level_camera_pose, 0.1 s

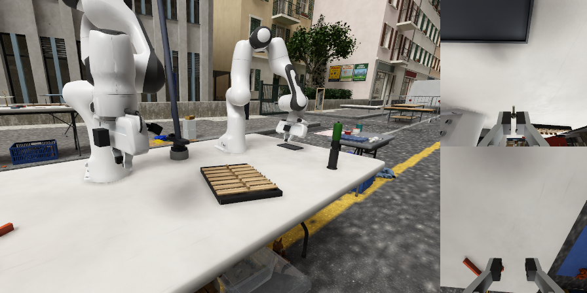R -232 164 487, 0 100 0, 75 0 -67, 30. L 419 281 1282, -32 92 -22, 57 0 -82, 6. Camera 355, 0 25 97, 100 -2 0
R442541372500600500575500433030 L605570571468592478557500418006

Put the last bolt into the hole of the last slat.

L597569559453583470553500415005
